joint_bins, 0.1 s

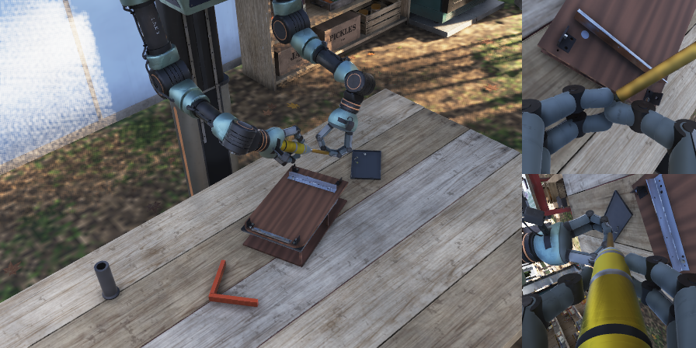R joints 4 -4 83 51 -89 92, 432 -17 991, -2 82 -57, -9 -57 -82, 23, tips 0 -20 144, 12 22 146, -12 19 146. L joints 4 0 76 35 -81 46, 429 107 894, 1 -56 -83, -61 -66 44, 0, tips 0 5 129, 12 -5 130, -12 -4 130. Torso joints 943. Base. Camera 1495 -889 2012, -64 44 -63, 62 78 -8

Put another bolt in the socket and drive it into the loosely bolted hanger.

128 128 128 128 129 143 17 128 128 128 128 128 128 128 128 128 128 128 128 128 128 128 0 128 128 128 128 128 128 128 128 128 128 128 128 128
